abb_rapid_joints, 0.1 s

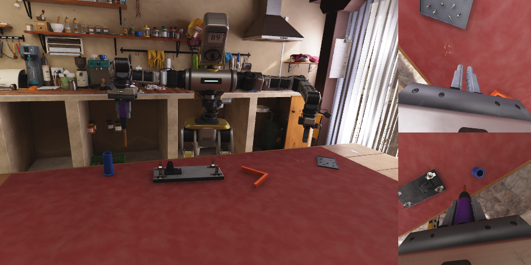R joints 103 69 -91 90 -86 100 28, 446 -406 1028, 1 0 -100, -10 -99 0, 30. L joints 58 88 -67 104 87 -82 85, 358 459 900, -1 -1 -100, 94 -35 0, 10. Torso joints 403. Base. Camera 1499 -140 1274, -96 6 -29, 5 100 3
T_ROB_R: MoveAbsJ [102.8,68.5,-91.4,89.9,-85.8,100.3,27.5], vmax, fine, tool0;
T_ROB_R: g_MoveTo 30.1;
T_ROB_L: MoveAbsJ [58.5,88.1,-66.6,103.7,87.4,-82.3,84.7], vmax, fine, tool0;
T_ROB_L: g_MoveTo 10.0;
Set_torso [402.7];
Set_base [0.0,0.0,0.0];

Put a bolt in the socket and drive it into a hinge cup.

T_ROB_R: MoveAbsJ [103.4,67.6,-91.9,98.8,-83.4,99.7,30.9], vmax, fine, tool0;
T_ROB_R: g_MoveTo 0.0;
T_ROB_L: MoveAbsJ [56.8,90.3,-67.5,96.7,88.7,-79.4,76.8], vmax, fine, tool0;
Set_torso [404.1];
Set_base [-0.2,0.0,0.0];
